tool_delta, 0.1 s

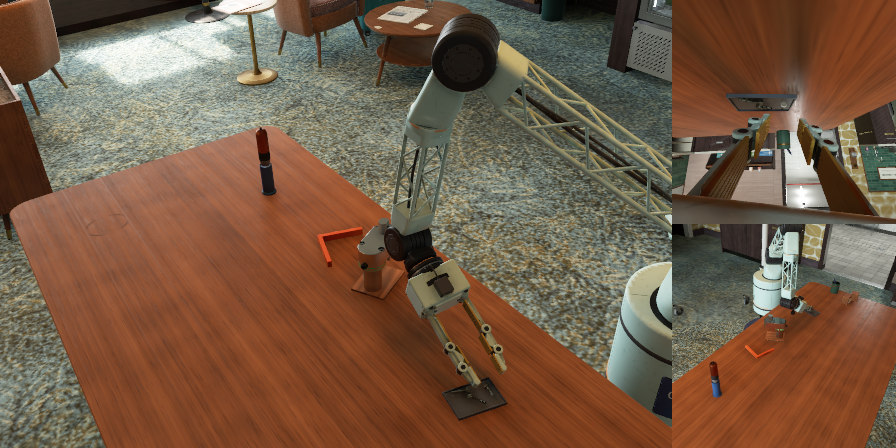R 252 1105 1028, 42 47 -78, 91 -16 39, 52. Base. Camera 1161, -3 57 82, 100 6 0

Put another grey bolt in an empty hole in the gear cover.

R501500501500500500467
